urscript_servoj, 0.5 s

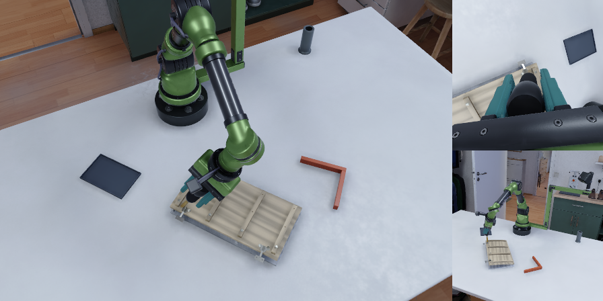R joints 2 30 -3 85 -55 96 -145, 418 -127 180, -24 -44 -87, -82 -38 42, 39. Camera 854 -260 967, -53 26 -81, 45 90 0
servoj([0.0318, 0.5215, -0.0514, 1.4750, -0.9591, 1.6746, -2.5250])
rq_move(150)

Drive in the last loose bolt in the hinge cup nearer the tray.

servoj([0.0582, 0.4459, -0.0474, 1.5218, -0.8971, 1.6394, -2.4609])
rq_move(255)
